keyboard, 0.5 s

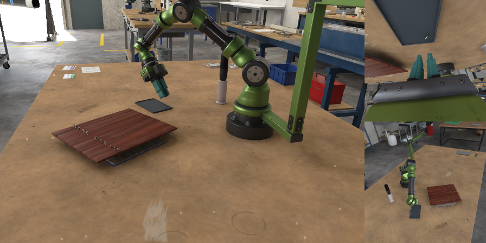R -67 391 1181, 43 79 -43, 71 0 70, 14. Camera 459, 1 40 92, 100 -2 0

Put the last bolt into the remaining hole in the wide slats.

> d2 f30 w16 k4 e28 l2 x3
